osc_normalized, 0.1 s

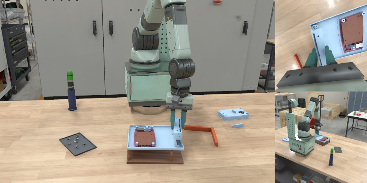R 422 39 115, 5 -1 -100, -24 -97 0, 28. Camera 1257 -218 573, -93 11 -35, 11 99 1

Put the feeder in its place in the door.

[0.001, -0.018, -0.002, 0.001, 0.008, 0.049, 1.00]
